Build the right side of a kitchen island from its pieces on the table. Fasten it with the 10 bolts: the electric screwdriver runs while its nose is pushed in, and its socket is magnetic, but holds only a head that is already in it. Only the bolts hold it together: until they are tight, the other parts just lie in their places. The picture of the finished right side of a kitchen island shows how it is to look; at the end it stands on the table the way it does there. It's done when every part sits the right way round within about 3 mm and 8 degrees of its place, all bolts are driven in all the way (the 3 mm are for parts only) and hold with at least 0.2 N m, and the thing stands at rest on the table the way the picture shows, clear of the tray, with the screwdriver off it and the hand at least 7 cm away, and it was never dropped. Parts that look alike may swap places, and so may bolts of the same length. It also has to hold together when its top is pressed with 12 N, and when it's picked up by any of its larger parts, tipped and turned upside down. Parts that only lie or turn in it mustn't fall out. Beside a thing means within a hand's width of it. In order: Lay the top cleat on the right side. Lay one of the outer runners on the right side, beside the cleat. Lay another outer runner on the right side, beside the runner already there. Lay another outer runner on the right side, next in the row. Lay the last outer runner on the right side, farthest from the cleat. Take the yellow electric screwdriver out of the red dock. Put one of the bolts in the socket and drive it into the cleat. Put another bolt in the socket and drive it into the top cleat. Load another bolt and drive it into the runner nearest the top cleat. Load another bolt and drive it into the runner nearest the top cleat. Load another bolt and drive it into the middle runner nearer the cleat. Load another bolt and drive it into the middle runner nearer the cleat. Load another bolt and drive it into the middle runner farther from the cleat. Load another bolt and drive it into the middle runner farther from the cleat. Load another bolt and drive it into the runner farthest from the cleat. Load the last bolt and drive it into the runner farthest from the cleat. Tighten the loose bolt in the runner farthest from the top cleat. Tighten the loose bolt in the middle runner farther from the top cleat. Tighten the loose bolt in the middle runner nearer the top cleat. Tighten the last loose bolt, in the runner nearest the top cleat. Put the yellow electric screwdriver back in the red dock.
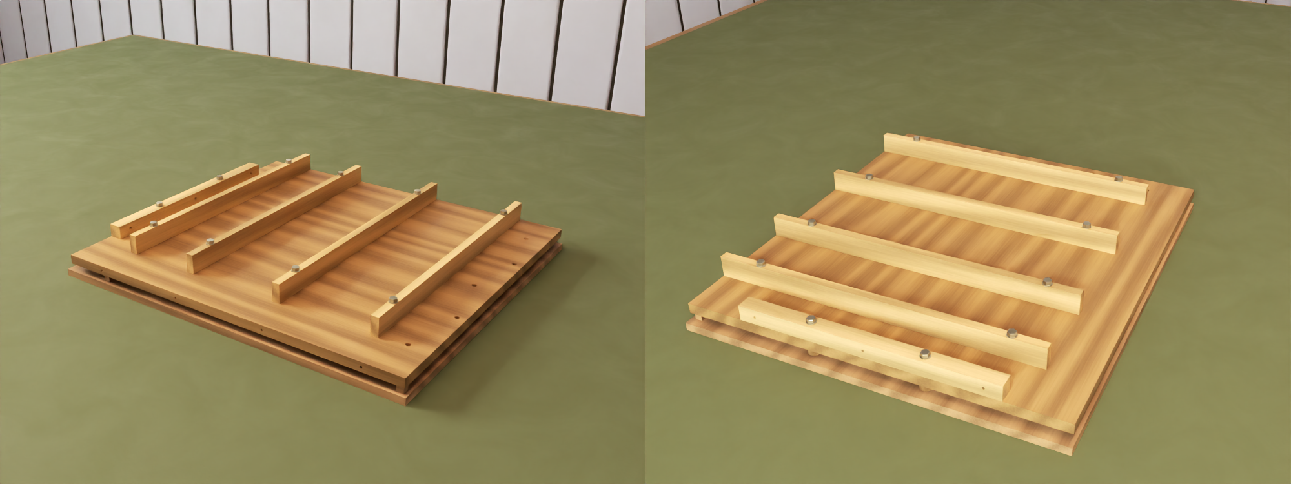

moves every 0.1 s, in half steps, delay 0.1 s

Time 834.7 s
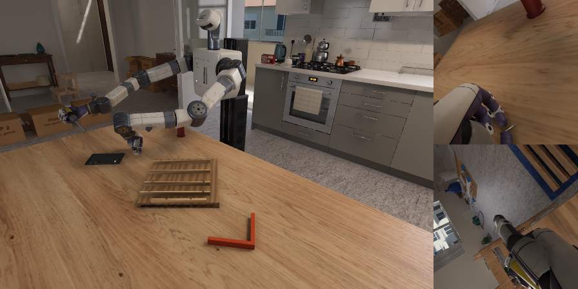C525 R301599556435457437441580506000t568593580i521545585m505541582r489540579l471545576e385578650 L409640520500600500499500400002t518464605i518440608m507455563r490457556l478459551e479592525

L503456499499492502500t500501501m500501506r500503503l501503503
L503466499499456502500r500502506l501502505
L503486499498416499500t500501501m500500506r500500504l500501502
L503500499501390498500m500500505r500500503l500500502
L501502498500382500500m500501504r500500502l500500502
